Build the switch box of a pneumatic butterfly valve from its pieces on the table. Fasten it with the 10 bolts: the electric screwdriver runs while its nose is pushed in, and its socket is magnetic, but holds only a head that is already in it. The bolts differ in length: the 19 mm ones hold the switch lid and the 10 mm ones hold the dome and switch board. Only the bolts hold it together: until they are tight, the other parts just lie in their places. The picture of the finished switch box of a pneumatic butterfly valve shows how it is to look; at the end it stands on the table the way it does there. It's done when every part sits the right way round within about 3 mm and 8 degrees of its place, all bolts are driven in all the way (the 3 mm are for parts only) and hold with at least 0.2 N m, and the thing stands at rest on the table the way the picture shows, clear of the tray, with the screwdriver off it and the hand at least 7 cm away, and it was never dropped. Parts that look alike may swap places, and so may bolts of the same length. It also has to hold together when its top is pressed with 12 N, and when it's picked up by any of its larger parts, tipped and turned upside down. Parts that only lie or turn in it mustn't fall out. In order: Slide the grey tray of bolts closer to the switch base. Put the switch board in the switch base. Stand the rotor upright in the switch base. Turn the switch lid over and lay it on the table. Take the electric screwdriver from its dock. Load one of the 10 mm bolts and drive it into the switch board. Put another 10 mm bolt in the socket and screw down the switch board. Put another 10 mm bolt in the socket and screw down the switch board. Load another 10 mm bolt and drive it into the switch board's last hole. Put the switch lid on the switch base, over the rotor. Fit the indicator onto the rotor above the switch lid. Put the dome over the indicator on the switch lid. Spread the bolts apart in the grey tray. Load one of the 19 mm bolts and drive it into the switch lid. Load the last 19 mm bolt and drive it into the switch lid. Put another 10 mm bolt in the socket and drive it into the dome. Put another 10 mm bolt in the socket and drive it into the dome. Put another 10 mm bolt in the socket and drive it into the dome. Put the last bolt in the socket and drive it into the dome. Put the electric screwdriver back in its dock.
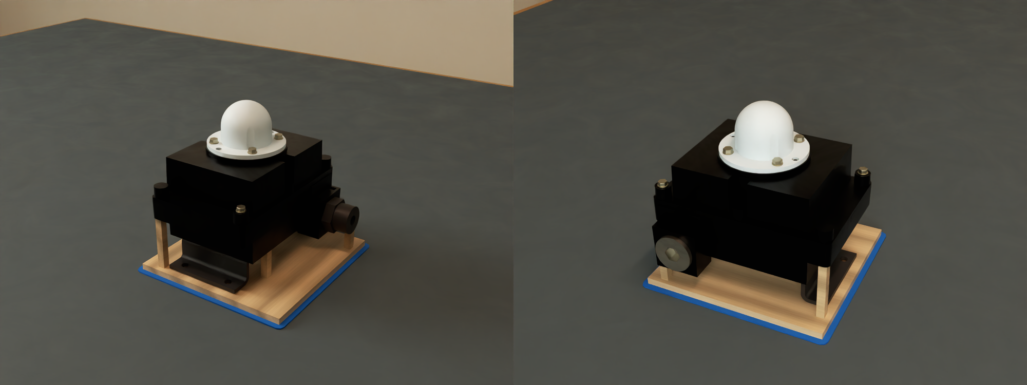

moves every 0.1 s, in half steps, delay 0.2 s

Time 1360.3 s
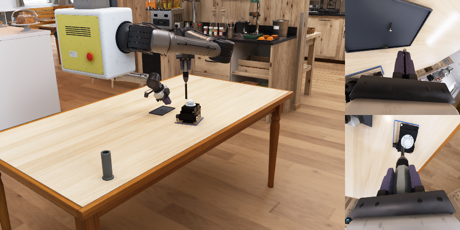C521 R508610727502600501600498499031e548574657 L488673772548582531542447574001e384614761

R421506580 L493486480568558498500
R419508582 L493486482572554498500
R420508578 L495486480574550500500
R424506570 L493486480576546502500
R440504556 L495484482580542503500
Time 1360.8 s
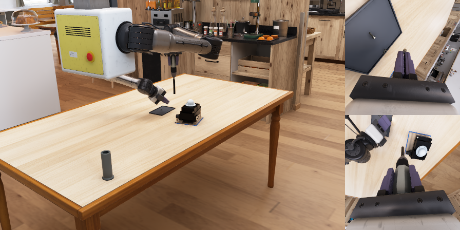C521 R492609744502600500600498499031e537575675 L487669767568561541563423511001e378613762

R459502541 L493484482582538505500e492502498
R481502521 L493484482586532505500
L493484482586526505500
L493486480584522507500
R500500500 L493488480580516507500
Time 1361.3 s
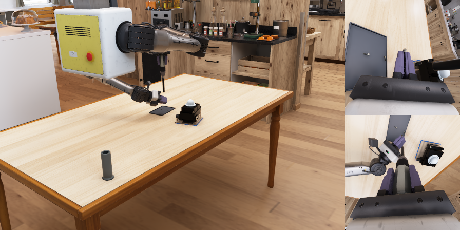C521 R478611757502600501600498499031e525574688 L484665760583531547556445438001e374614761

R500500502 L492490486562510504500e510500500
R500500502 L494494490540506503500
L498494498520504501500
L502498500508502500500
hold
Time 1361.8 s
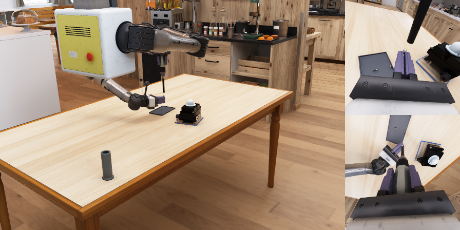C521 R478611757502600501600498499031e525575688 L482664755588506547547495412001e376615760

hold
hold
hold
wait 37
L498496500
L498490498
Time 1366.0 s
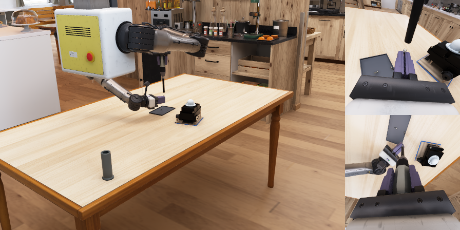C521 R478611757502600501600498499031e525575688 L482664755588505546547498412001e376615760

L498482498
L498480500
L500484500
L500488502
L502490502
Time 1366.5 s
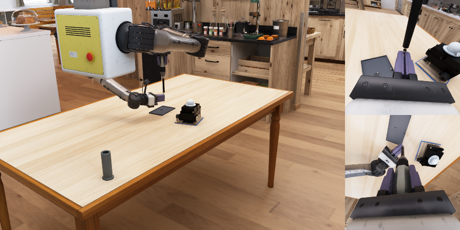C521 R478611757502600501600498499031e525575688 L482660755588505546547498412001e375614761

L504494502
L506496502
L506498502
R500502500 L502498502498500504500
L498498500494500512500
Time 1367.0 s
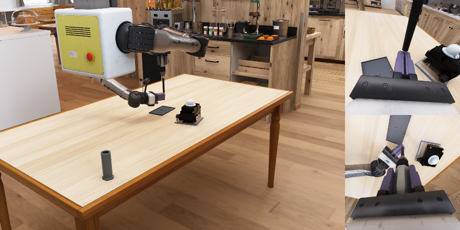C521 R478611757502600501600498499031e525575688 L482659755588505546547498412001e375614762

L496498500489500520500
L494498498487500522500
L494496496489500520500
hold
L498498500
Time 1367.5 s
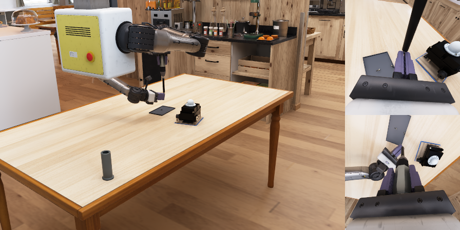C521 R478611757502600501600498499031e525575688 L481659755586521546547497412001e374610764

hold
hold
hold
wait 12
R500500500500482500500
R500500500500448500500
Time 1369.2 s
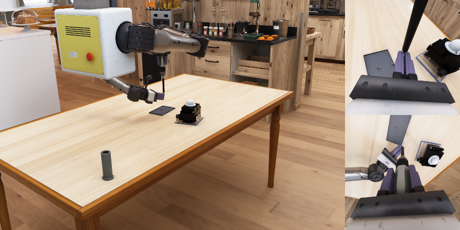C521 R478611757502600501600498499031e525575688 L481659755586524545547498412001e374609765

R500500500500424500500
R502502500500418500500e504482500
R500502500500460500500
R500500500500532500500e500492502
R500502502500588500500
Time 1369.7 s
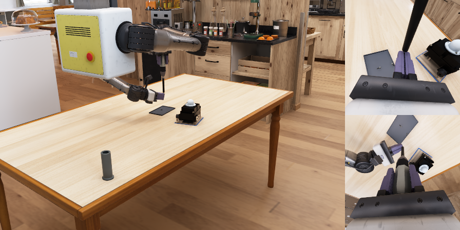C521 R478611756501600502590498543031e525573688 L481659755586524545547498412001e374609765

R500500500500612500500
R500500500500614500500 L500498500
R500498500500612500500
R500500502500588500500
R500500502500546500500 L500498500
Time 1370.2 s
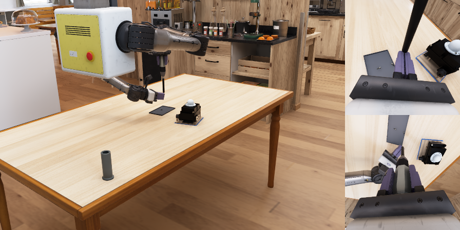C521 R478611757502600501598498480031e525574688 L481659755586524545547498412001e374608765

hold
hold
L500496500
hold
hold
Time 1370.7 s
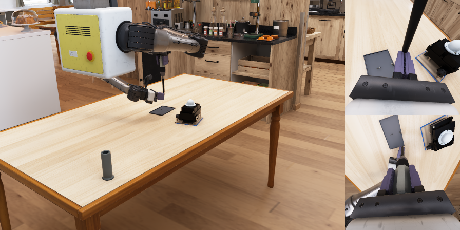C521 R479611758502600500582498443031e524576689 L481659754586524545547498412001e374608765

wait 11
L500498500
L502500500
R500500500500480500500 L502502500
R500500500500438500500
R500498500500402502500
R500498500500388502500
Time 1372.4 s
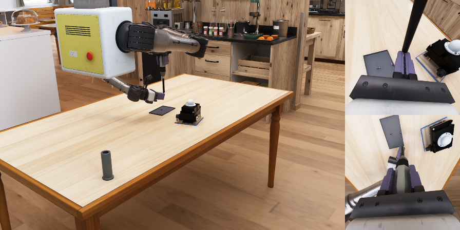C521 R479611758502600500591498459031e524575689 L481659754586524545547498412001e374609765

R500498500500400500500e508482500
R498498500500426500500
R500498500500446500500
R500496500500456500500
R500498500500458500500e502480500 L500500500
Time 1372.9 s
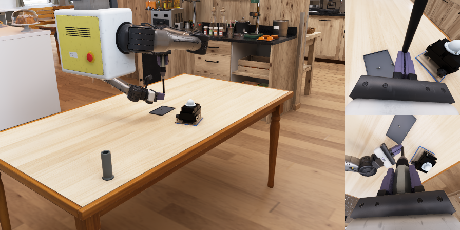C521 R478612756501600501595498530031e526572688 L481659754586524545547498412001e374609765

R500498500500462500500e508434504
R502498500500476500500e508432504
hold
hold
L498500500
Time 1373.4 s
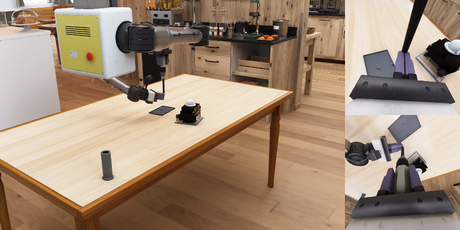C521 R479612756501600501582499557031e527563689 L481659754586524545547498412001e374609765

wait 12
L500500500500500500514
L500500500500500500508
hold
hold
hold
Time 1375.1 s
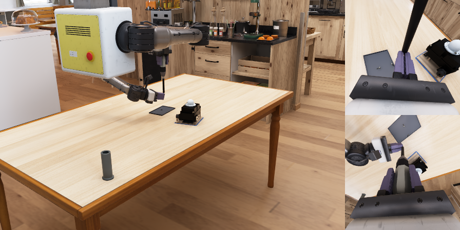C521 R478611756501600501582499557031e527562689 L481659754586524545547498412001e374609765

hold
L498500500
L494504498
L488506494
L486508492
L486506494
